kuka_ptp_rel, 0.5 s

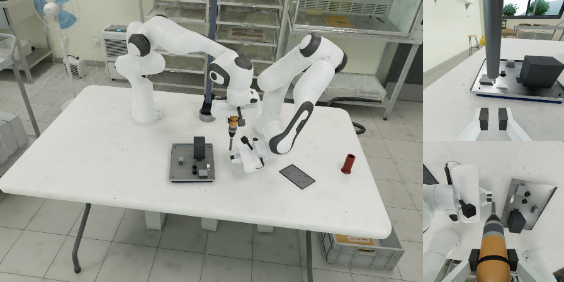R joints 19 33 43 83 -17 80 -137, 462 167 306, -14 -7 -99, 33 -94 2, 35. L joints -54 39 51 147 92 47 4, 458 182 89, 26 -94 -22, -96 -27 0, 13. Camera 1648 196 1075, -80 -8 -60, -13 99 4

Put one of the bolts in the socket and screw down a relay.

R: PTP_REL {A1 -8.60, A2 -8.11, A3 1.55, A4 14.18, A5 3.54, A6 -6.79, A7 -4.51}
R: GRIP(0.1)
L: PTP_REL {A1 1.38, A2 -8.90, A3 -4.70, A4 -2.00, A5 -22.68, A6 1.53, A7 16.11}
